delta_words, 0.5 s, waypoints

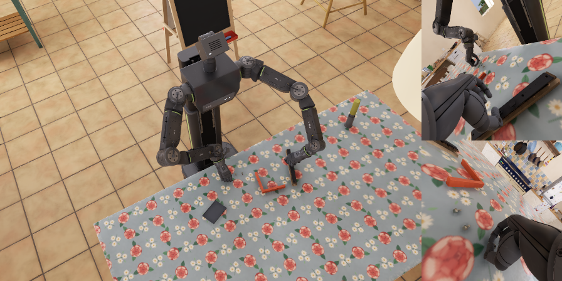R -18 1749 1042, 2 100 -5, 50 -5 -86, 0, tips 15 32 90, 17 43 91, 6 37 54, -8 35 48, -18 35 44. L 343 1691 1099, -5 100 0, 100 5 4, 12, tips 14 -22 91, 14 -57 92, 5 -36 63, -8 -34 55, -18 -33 50. Base. Camera 2513, -5 80 60, 100 6 0

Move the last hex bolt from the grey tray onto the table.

R down 7t500503499i500497498m500500500r500500500l500499501 L right 0 close 1t500500500i500500500m500500500r500500500l500500500 B500500500
